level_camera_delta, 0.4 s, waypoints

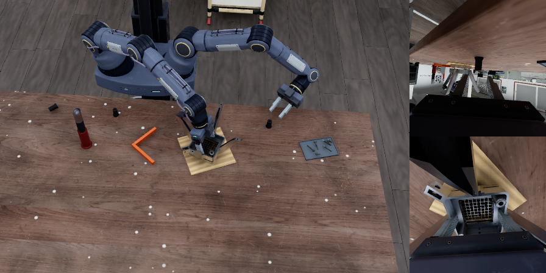R 43 1605 1138, 23 97 -10, 44 -1 90, 92. L 347 1599 1304, -64 38 -67, 72 0 -69, 42. Base. Camera 1661, 2 81 59, 100 -2 0

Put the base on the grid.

R500502500500500500509 L500500500 B500500500
